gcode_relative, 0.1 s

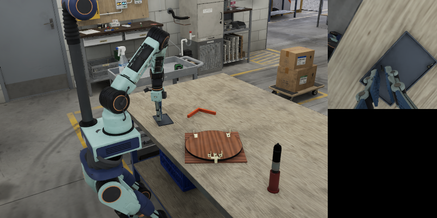R 381 311 798, 0 0 -100, 67 75 0, 14. Base. Camera -314 -1274 1635, 38 83 -41, 90 -44 -6

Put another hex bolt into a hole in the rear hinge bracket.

G91 G1 X0.5 Y-0.5 Z-3.8
